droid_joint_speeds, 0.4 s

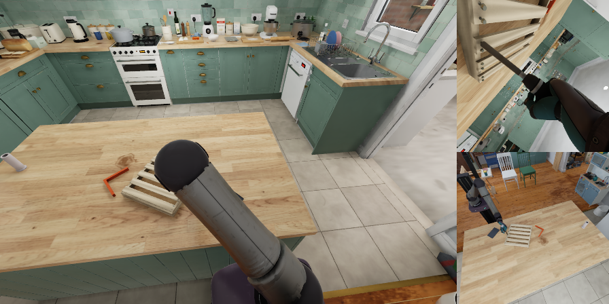R joints -47 51 -16 104 35 -51 -96, 641 233 189, 85 -50 -13, 49 86 -14, 0, tips 35 64 102, 20 38 67, 6 37 67, -9 33 63, -22 32 60. Torso joints 678. Base. Camera 22 145 806, 70 -9 -71, -13 -99 0

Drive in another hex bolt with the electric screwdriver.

[0.00, 0.01, 0.00, 0.00, 0.00, -0.01, 0.01, 1.00, 0.000, 0.000, 0.000, 0.000, 0.000, 0.000, 0.000, 0.000, 0.000, 0.000, 0.000, 0.000, 0.000, 0.000, 0.000, 0.000, 0.000, 0.000, 0.000]
